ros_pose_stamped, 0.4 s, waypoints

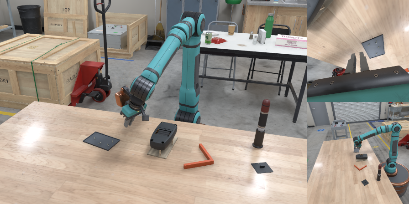R 560 -210 103, -19 -37 -91, 89 -45 0, 12. Camera 1648 191 787, -87 -23 -44, -26 97 1
pose: {position: {x: 0.5599, y: -0.2100, z: 0.1031}, orientation: {x: 0.832, y: 0.512, z: -0.182, w: 0.112}}
gripper: {position: 0.0123}

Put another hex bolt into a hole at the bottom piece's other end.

pose: {position: {x: 0.5995, y: -0.2874, z: 0.0651}, orientation: {x: 0.922, y: 0.387, z: -0.029, w: 0.012}}
gripper: {position: 0.0129}
